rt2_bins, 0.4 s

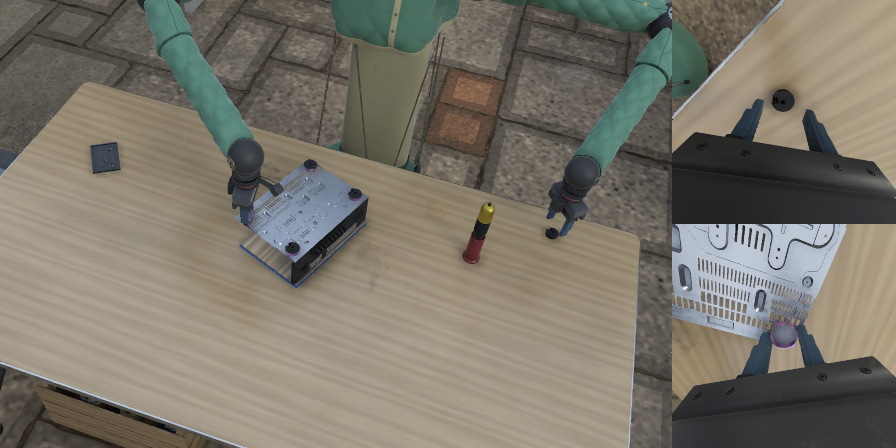R 860 -134 127, -1 -1 -100, 99 15 -1, 36. L 521 661 53, 0 0 -100, 77 63 0, 56. Base. Camera 1972 364 1554, -62 -15 -77, -31 95 7

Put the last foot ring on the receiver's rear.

0 128 128 125 128 128 128 180 128 128 128 128 128 128 125 128 128 128
